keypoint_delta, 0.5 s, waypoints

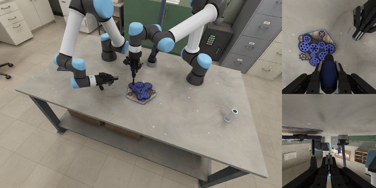R -144 705 770, 88 18 44, -45 0 89, 2. L -4 597 758, 0 100 0, -78 0 62, 30. Camera 796, 6 75 66, 100 -7 0

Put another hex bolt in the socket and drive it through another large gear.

R500500500498500504502500496 L500498500508499494492499506
